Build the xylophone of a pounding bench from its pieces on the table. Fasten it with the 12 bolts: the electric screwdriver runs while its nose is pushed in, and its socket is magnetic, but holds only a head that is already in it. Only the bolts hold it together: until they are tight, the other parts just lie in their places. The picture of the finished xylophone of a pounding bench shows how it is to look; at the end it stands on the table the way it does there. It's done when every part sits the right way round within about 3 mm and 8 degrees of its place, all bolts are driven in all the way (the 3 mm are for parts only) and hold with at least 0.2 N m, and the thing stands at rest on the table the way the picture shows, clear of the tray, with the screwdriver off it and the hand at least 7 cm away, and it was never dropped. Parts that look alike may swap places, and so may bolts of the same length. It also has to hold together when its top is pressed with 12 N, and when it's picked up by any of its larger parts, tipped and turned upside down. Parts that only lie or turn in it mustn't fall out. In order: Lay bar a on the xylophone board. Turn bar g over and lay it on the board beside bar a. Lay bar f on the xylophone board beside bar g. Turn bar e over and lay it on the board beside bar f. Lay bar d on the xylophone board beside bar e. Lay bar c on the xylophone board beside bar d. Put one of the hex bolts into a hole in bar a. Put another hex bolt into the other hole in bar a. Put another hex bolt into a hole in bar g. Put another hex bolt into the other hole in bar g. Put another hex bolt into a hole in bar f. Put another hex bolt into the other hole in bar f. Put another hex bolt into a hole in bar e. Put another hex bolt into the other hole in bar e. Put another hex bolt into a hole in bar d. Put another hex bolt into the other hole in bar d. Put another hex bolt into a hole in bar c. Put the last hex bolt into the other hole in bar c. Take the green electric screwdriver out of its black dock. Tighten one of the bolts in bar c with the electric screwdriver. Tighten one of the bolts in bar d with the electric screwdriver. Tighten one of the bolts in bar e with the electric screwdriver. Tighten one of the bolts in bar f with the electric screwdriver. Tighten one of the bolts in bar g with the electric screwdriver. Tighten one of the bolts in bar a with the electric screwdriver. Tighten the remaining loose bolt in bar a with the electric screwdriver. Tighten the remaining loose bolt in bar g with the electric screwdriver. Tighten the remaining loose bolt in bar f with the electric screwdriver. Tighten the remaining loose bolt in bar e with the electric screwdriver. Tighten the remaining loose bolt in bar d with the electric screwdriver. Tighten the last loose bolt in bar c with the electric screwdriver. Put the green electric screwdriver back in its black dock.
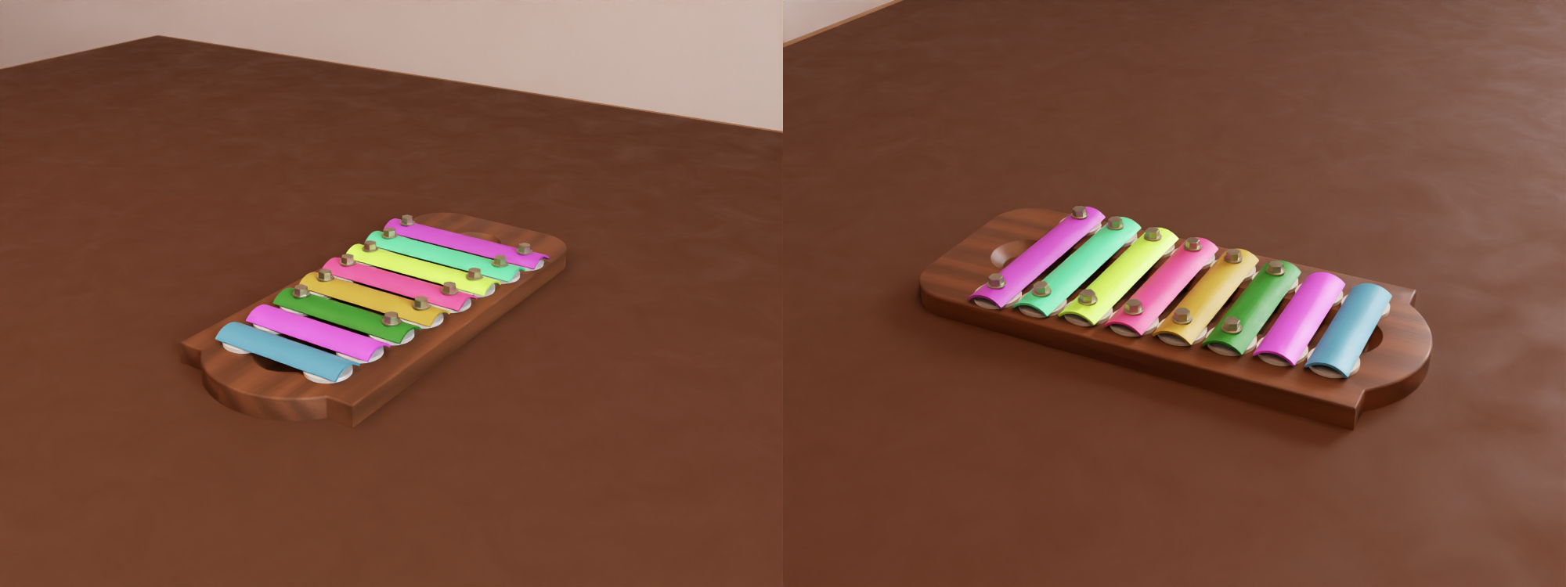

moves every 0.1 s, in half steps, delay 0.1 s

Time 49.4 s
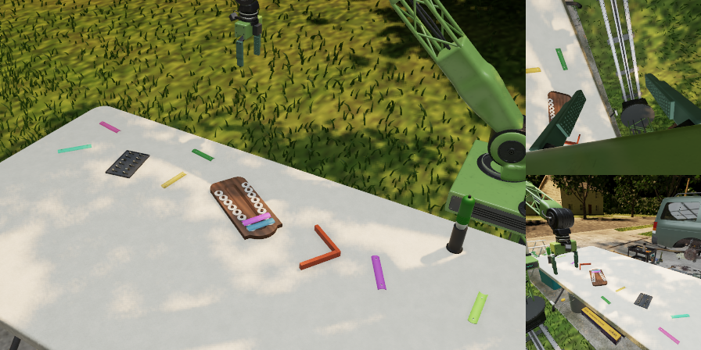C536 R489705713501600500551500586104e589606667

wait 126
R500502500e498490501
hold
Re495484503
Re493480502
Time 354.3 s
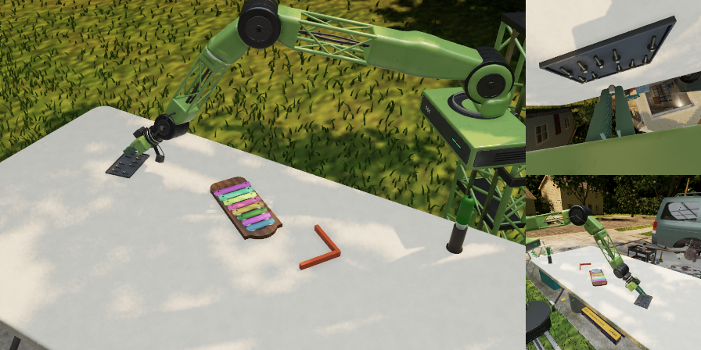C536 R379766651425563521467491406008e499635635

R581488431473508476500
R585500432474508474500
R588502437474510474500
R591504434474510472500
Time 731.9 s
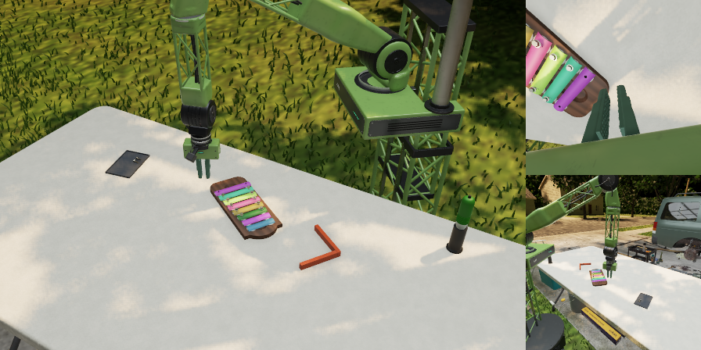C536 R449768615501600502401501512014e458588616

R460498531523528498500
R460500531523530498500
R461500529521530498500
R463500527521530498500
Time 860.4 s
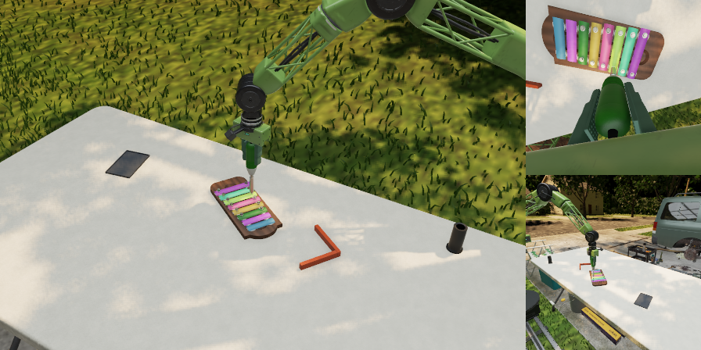C536 R491745605500600501424499565036e579604599

R500500500500536500500
R501500498500534500500
R501500498500534500500
R504500501500536500500
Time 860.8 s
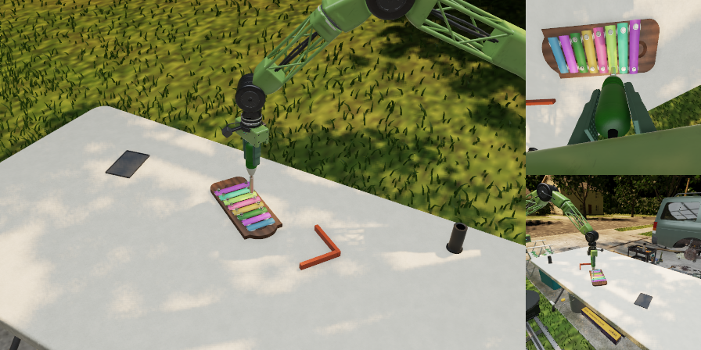C536 R491745605501600501445499583036e579604599

R505500504500536500500
R501502502501536498500
R498502501501536498500
R498502499501536498500
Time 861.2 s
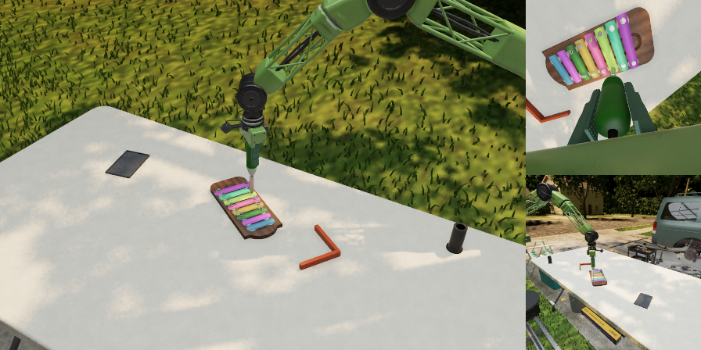C536 R492745605501600501470500595036e579604599

R501502498501536498500
R501502498500534500500
R500502500500528500500
R502502501501516498500
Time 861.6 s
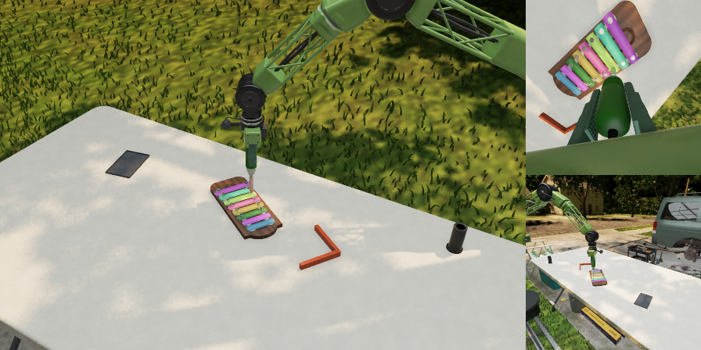C536 R492745605501600500494500600036e579604599

R502504501
hold
R502506501
hold
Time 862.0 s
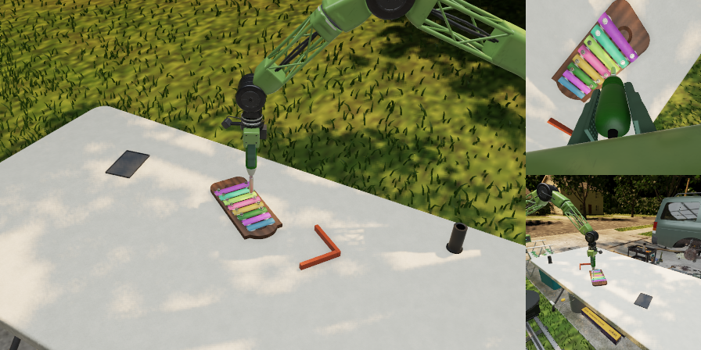C536 R492745605501600500501500600036e579604599

hold
hold
hold
hold
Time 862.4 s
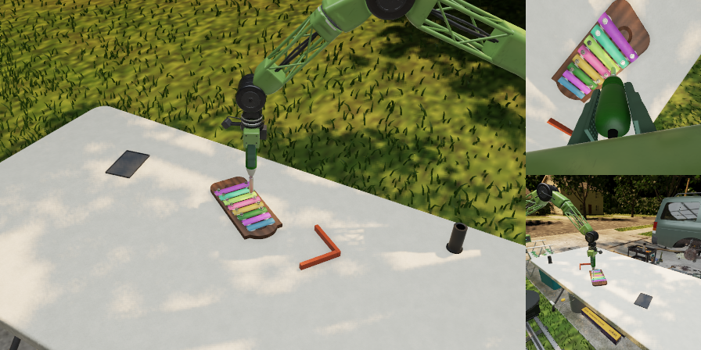C536 R492745605501600500501500600036e578604599

R500502500
R499498498
R499498498501488498500
R499498498500474500500
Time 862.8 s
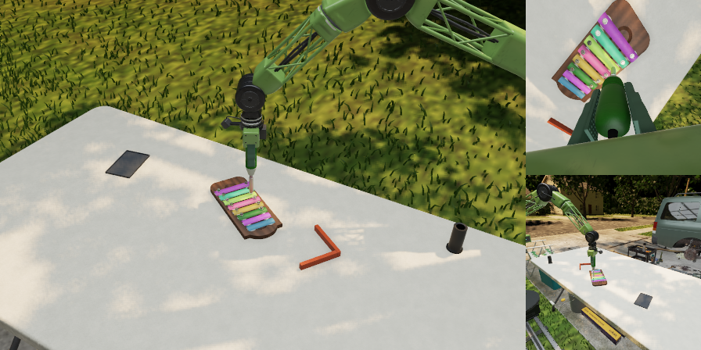C536 R492745605501600500501500600036e578604599

R500498500500466500500
R502498501500464500500
R501500502500464500500
R499500502500464500500
